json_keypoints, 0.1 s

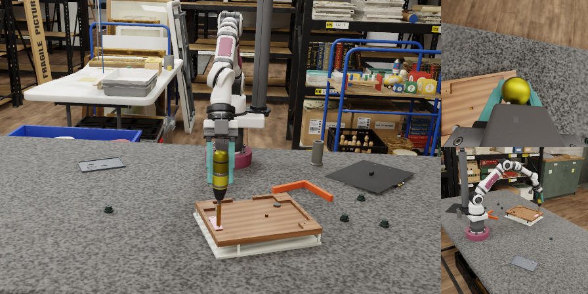R 587 -7 178, 46 5 -88, 10 -100 0, 37. Camera 1596 27 608, -94 -3 -33, -5 100 4
{"arm": {"points": [531.3, -12.0, 284.5, 584.2, 21.6, 178.4, 589.7, -34.6, 178.3]}}

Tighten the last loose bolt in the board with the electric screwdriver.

{"arm": {"points": [530.6, -11.8, 285.1, 585.4, 3.9, 178.9, 587.3, -16.5, 178.9]}}
